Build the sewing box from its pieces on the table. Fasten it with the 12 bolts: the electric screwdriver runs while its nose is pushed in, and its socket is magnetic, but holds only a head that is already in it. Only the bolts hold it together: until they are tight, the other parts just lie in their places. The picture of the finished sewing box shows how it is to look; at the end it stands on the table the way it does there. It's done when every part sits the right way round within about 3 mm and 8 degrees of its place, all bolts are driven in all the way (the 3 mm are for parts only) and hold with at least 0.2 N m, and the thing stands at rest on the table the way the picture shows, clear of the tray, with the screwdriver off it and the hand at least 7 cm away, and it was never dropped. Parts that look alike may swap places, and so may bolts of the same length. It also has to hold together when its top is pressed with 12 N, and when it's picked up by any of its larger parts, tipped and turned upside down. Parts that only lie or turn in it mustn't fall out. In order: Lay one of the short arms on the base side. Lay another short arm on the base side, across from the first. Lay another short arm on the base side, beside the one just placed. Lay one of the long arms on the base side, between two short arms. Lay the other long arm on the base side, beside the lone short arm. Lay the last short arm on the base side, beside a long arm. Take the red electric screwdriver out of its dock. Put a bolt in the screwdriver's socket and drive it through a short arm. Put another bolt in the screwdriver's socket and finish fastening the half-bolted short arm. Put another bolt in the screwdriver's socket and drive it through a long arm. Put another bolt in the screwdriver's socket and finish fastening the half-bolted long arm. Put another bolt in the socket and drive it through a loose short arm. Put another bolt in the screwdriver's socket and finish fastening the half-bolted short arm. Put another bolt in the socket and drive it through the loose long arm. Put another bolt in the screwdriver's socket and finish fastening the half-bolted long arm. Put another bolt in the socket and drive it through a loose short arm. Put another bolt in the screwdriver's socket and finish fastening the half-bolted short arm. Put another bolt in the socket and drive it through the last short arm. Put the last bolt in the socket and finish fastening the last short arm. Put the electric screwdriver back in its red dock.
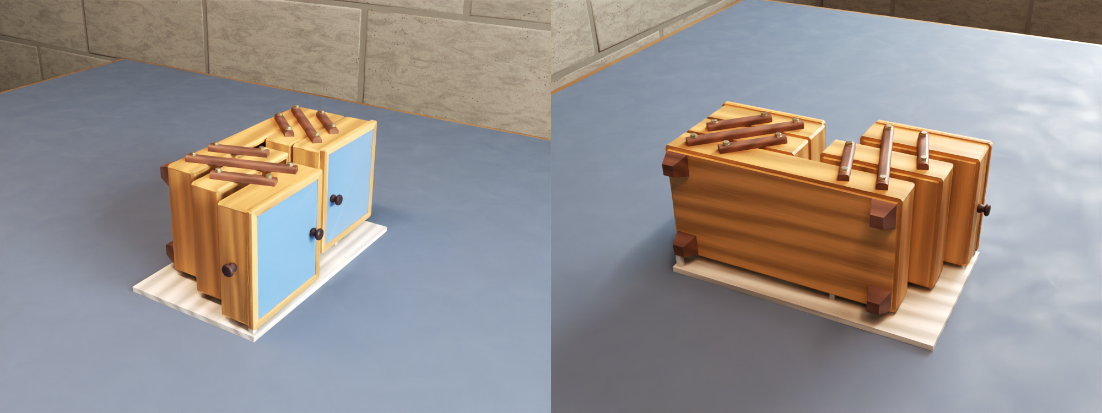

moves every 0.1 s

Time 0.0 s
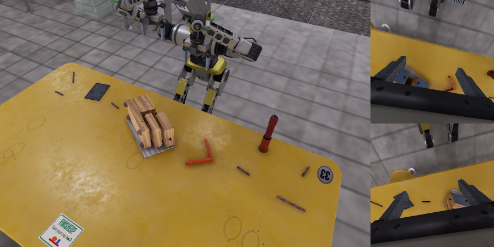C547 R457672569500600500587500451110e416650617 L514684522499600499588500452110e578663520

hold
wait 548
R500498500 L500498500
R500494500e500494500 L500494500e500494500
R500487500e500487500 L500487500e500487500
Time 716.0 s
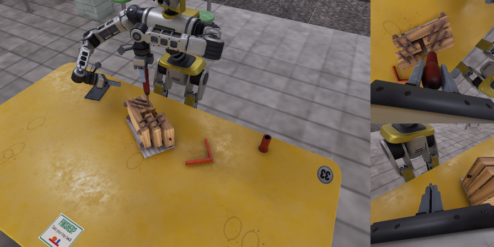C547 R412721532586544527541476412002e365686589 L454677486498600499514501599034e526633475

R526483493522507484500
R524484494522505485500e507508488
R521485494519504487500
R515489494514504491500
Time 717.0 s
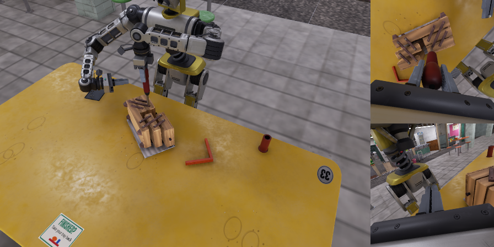C547 R423713529595512529529500404002e369691583 L454677486498600499514501599034e526633475

R500500500
hold
hold
hold
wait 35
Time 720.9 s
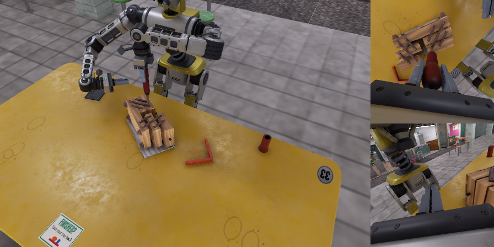C547 R423713529595512529529500404002e369691583 L454677486498600499514501599034e526633475

hold
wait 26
L500506500
L500505500
L500503500
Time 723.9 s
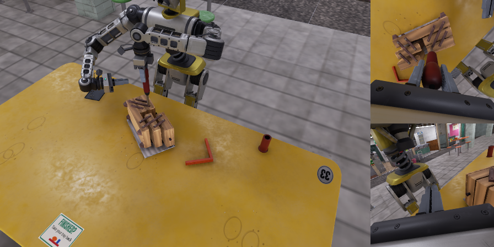C547 R423713529595512529529500404002e369691583 L454677486498600499514501599034e526633475

L500500500
L500497500
L500493500
L499489501
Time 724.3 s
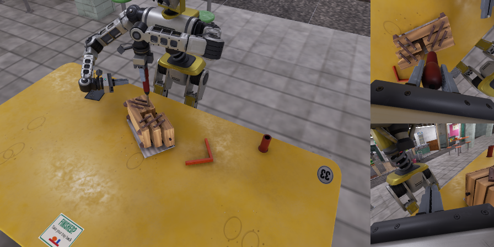C547 R423713529595512529529500404002e369691583 L454675485498600500514501599034e526632476

L497482504
L494480508
L489481516
L483483523
